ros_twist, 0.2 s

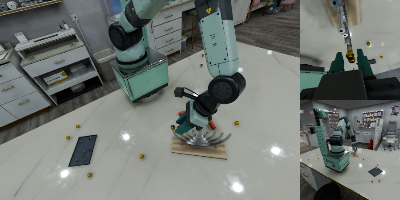R 408 -56 896, -35 -38 -85, 73 -68 0, 31. Camera 637 -253 1330, -67 29 -68, 51 84 -15

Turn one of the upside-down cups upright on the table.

twist: {linear: {x: 0.010, y: 0.004, z: 0.058}, angular: {x: 0.02, y: -0.01, z: -0.02}}
gripper: {position: 0.031}
